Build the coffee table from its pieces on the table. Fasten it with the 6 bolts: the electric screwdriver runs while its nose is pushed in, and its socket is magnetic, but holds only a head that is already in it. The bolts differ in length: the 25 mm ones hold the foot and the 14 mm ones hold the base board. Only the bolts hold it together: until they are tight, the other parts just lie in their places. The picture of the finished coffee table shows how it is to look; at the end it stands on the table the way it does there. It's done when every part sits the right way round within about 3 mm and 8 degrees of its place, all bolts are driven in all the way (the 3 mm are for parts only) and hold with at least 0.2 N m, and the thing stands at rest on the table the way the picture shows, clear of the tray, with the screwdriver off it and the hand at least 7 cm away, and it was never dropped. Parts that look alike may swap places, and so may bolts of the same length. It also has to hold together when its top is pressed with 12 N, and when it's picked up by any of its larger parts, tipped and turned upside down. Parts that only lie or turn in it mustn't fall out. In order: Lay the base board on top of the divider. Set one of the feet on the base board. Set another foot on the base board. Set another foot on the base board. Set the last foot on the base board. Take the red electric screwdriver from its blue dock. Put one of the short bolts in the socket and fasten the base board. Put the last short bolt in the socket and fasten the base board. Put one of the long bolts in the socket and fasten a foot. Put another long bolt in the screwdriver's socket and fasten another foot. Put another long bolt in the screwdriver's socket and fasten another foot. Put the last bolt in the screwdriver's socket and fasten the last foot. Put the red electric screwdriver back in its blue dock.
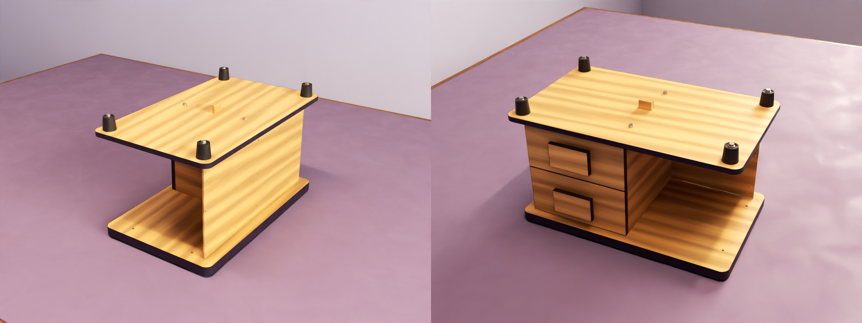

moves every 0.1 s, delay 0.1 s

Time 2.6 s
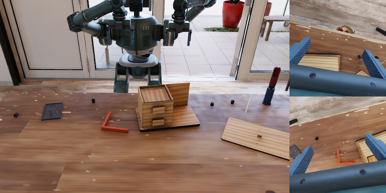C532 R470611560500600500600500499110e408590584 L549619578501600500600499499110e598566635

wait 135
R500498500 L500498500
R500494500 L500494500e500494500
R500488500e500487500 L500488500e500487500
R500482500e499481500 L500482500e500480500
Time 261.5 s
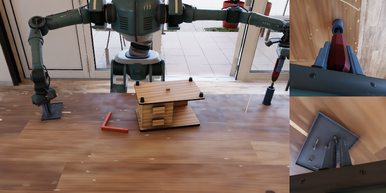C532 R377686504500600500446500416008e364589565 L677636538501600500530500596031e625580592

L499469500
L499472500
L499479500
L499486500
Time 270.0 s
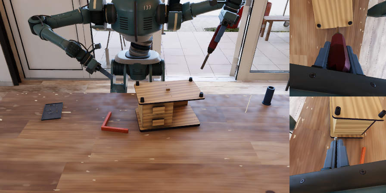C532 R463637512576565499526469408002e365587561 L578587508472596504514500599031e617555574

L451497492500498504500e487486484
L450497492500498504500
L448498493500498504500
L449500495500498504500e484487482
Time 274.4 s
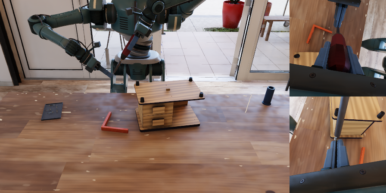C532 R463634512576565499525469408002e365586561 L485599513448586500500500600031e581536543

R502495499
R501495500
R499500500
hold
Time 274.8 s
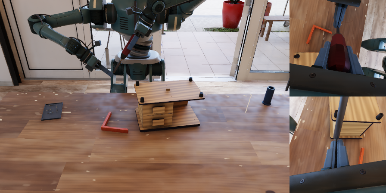C532 R463633512576565499526469408002e365585561 L485598513448585500501500600031e581536543

hold
hold
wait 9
R500499500501501500500
R500499500503503500500
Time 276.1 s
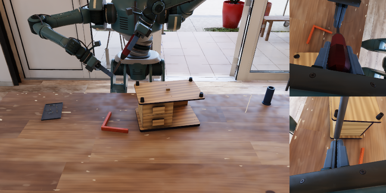C532 R463633512576565499526469408002e365586561 L485599513448585500500500600031e581536543

R500499500508506499500
R499499501511509499500
R499499502512510500500
R500499502510509500500 L501500500498504499500
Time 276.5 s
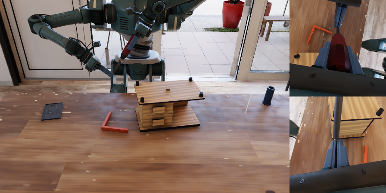C532 R463633512576564500518478404002e365585561 L485599513447585500500501600031e581536543

R500499502507506500500 L501500500487521499500
R500499501505504500500 L500500499477538500500
R500499501504503499500 L500500499473545500500e504517491
R500499501504503499500 L500500499472546500500
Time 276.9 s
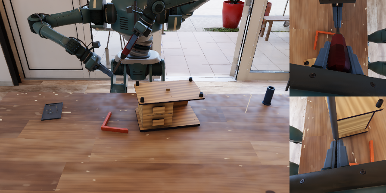C532 R463633513576565499508490401002e365585561 L485598513447585500528518594031e583540541

R500499501504503499500 L499500500471547500500
R500499501503503500500 L499500500472547499500e501515491
R500499501504504500500 L499500499472547499500
R499499501504504500500 L499499500474542500500
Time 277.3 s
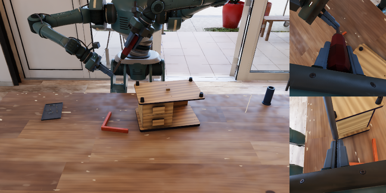C532 R463633513576564499503495400002e365584561 L485598512447585500577548542031e585547538

R500499501503502500500 L500499500484526500500
hold
hold
hold
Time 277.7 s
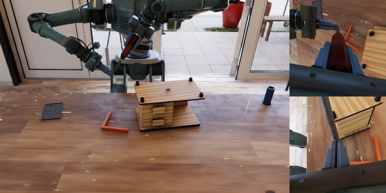C532 R463633513576565499500499400002e365584561 L485598512447585500585553496031e585552536

hold
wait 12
R500500500500500500516
hold
hold
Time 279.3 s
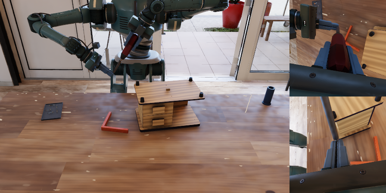C532 R463633513576565499500499400008e365584561 L485598512447585500585552496031e585551536

hold
hold
L500499500507489500500e499494503
L501499500516474500500
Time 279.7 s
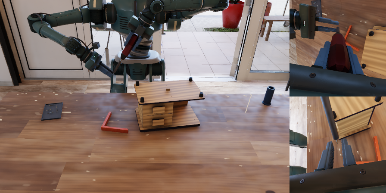C532 R463633513576565499500499400018e365584561 L484598512448585500585552498031e584550536

L505494500521465500500
L510485501522463500500
L516482501522463498500e507481516
L521486501521463496500
